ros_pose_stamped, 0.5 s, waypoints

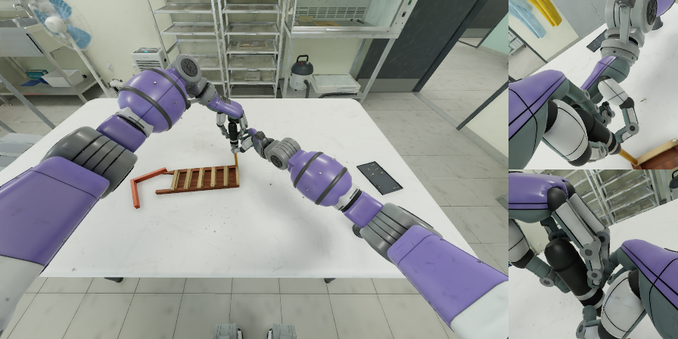R 625 76 898, 13 86 -49, 99 -15 1, 14, tips 19 26 107, 18 66 106, 6 45 63, -11 43 55. L 624 68 943, 0 -3 -100, -11 99 -3, 22, tips 14 -25 124, 24 -62 125, 6 -62 126, -10 -43 56. Base. Head 0 50. Camera 163 0 1308, 64 0 -77, 0 -100 0
right_pose: {position: {x: 0.6255, y: 0.0761, z: 0.8983}, orientation: {x: -0.652, y: -0.564, z: -0.386, w: 0.328}}
right_gripper: {position: 0.0143}
right_thumb: {thumb_x: 0.0187, thumb_y: 0.0261, thumb_z: 0.1073}
right_index: {index_x: 0.0183, index_y: 0.0659, index_z: 0.1057}
right_middle: {middle_x: 0.0064, middle_y: 0.0449, middle_z: 0.0629}
right_ring: {ring_x: -0.0107, ring_y: 0.0428, ring_z: 0.0555}
left_pose: {position: {x: 0.6235, y: 0.0685, z: 0.9429}, orientation: {x: 0.057, y: -0.998, z: 0.017, w: 0.002}}
left_gripper: {position: 0.0220}
left_thumb: {thumb_x: 0.0143, thumb_y: -0.0250, thumb_z: 0.1244}
left_index: {index_x: 0.0239, index_y: -0.0623, index_z: 0.1250}
left_middle: {middle_x: 0.0060, middle_y: -0.0617, middle_z: 0.1259}
left_ring: {ring_x: -0.0098, ring_y: -0.0431, ring_z: 0.0556}
base: {forward: 0.0000, left: 0.0000, turn_left: 0.000}
head: {pan: 0.000, tilt: 0.873}

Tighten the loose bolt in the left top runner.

right_pose: {position: {x: 0.6256, y: 0.0756, z: 0.8948}, orientation: {x: -0.653, y: -0.561, z: -0.387, w: 0.330}}
right_gripper: {position: 0.0000}
right_thumb: {thumb_x: 0.0201, thumb_y: 0.0469, thumb_z: 0.0969}
right_index: {index_x: 0.0209, index_y: 0.0502, index_z: 0.0983}
right_middle: {middle_x: 0.0064, middle_y: 0.0450, middle_z: 0.0628}
right_ring: {ring_x: -0.0108, ring_y: 0.0428, ring_z: 0.0554}
left_pose: {position: {x: 0.6233, y: 0.0681, z: 0.9420}, orientation: {x: 0.057, y: -0.998, z: 0.017, w: 0.003}}
left_gripper: {position: 0.0074}
left_thumb: {thumb_x: 0.0167, thumb_y: -0.0469, thumb_z: 0.1184}
left_index: {index_x: 0.0225, index_y: -0.0532, index_z: 0.1217}
left_middle: {middle_x: 0.0056, middle_y: -0.0505, middle_z: 0.1212}
left_ring: {ring_x: -0.0098, ring_y: -0.0431, ring_z: 0.0557}
